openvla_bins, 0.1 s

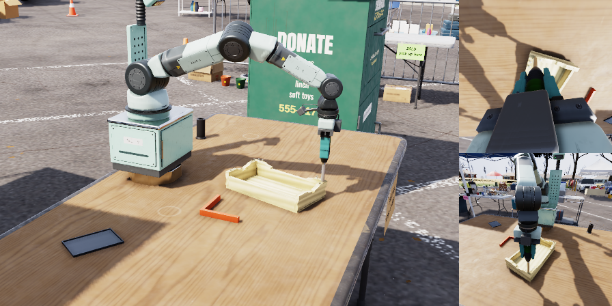R 316 -2 1808, -1 94 34, -24 32 -91, 33. Camera 770, 2 -94 -34

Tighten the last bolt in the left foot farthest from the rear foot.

128 128 128 128 128 128 0
